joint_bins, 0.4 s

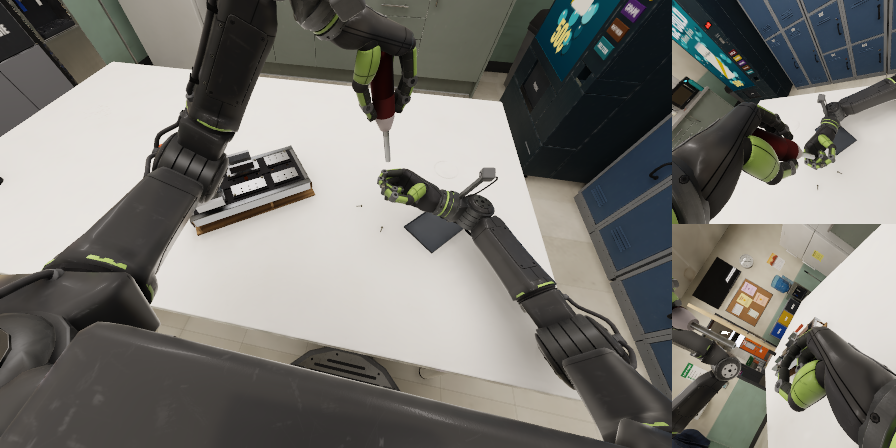R joints 36 24 -43 72 141 -61 -1, 470 -1 146, -56 81 19, 82 57 0, 0, tips 18 41 106, 19 53 107, 6 45 63, -10 43 56, -22 42 51. L joints 71 16 -31 104 68 -99 16, 469 14 333, 3 -18 -98, -61 77 -16, 26, tips 14 -21 124, 24 -62 125, 6 -64 125, -10 -43 57, -22 -42 51. Torso joints 356. Base. Head 12 56. Camera 93 15 552, 55 12 -83, 21 -98 0

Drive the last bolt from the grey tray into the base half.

128 128 128 128 128 128 128 0 128 128 128 128 128 128 128 128 128 128 128 128 128 128 128 133 118 100 107 125 127 100 31 128 128 128 128 128 128 128 128 128 128 128 128 128 128 128 128 128 128 128 128 128
